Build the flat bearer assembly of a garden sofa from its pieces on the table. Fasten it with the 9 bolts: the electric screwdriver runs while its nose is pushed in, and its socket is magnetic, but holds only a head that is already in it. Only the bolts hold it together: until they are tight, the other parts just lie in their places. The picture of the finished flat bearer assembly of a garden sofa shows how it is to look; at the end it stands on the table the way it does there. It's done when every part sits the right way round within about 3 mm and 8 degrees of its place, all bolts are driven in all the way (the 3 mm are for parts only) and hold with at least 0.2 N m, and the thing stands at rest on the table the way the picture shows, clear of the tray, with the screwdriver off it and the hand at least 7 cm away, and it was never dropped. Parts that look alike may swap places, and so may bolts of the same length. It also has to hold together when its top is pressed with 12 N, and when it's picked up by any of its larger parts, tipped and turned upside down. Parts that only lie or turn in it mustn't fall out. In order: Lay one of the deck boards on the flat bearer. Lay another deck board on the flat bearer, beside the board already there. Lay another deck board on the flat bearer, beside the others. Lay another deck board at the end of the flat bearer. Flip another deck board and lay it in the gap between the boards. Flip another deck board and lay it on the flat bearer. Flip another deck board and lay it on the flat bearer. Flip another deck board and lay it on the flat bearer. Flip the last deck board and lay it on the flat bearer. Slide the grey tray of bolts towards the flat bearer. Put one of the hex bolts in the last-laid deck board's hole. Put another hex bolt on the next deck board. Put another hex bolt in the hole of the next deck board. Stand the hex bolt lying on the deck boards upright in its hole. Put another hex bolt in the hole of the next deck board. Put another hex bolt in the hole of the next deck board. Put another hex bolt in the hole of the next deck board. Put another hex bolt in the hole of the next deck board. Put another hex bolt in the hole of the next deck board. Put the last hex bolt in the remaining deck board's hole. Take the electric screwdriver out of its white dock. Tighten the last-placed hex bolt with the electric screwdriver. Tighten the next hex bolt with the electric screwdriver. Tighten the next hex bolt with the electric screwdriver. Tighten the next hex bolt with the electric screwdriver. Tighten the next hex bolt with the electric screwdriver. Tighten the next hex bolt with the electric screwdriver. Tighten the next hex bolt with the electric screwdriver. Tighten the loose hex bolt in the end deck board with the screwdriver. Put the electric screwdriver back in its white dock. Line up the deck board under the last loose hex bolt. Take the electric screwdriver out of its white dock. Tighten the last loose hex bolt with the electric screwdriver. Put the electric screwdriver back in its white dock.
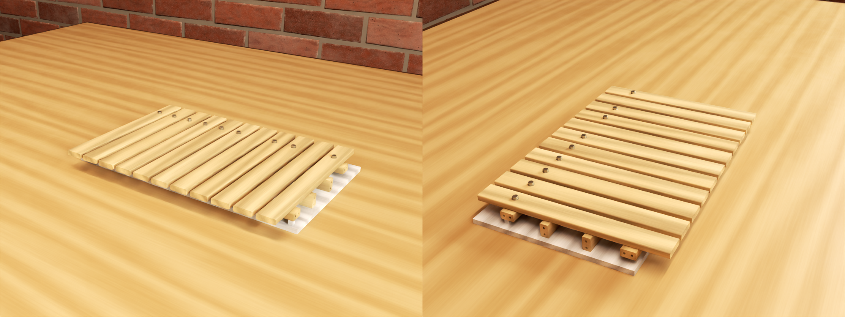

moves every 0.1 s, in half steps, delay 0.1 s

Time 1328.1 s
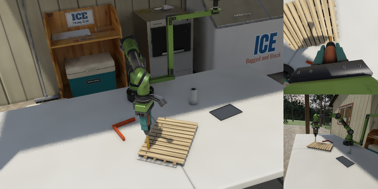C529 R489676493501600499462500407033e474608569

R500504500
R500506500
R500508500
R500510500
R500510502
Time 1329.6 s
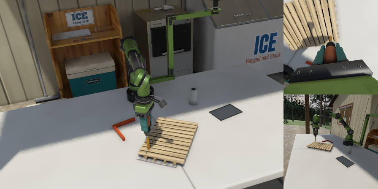C529 R489678493501600499462500408033e474608569

hold
hold
hold
hold
hold
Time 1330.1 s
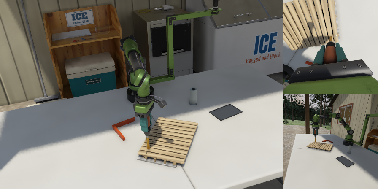C529 R489678493501600499462500407033e474608568

hold
hold
hold
R500508498
hold
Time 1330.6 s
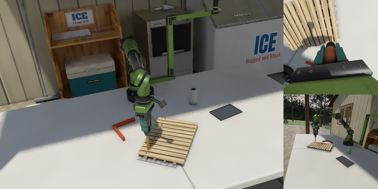C529 R489678493501600499462500408033e474608568

hold
R498508500
hold
hold
hold
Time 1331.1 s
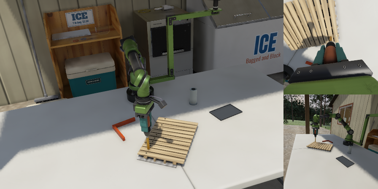C529 R489678492501600500462500407033e474609568

hold
R500508500
R500510500
hold
hold
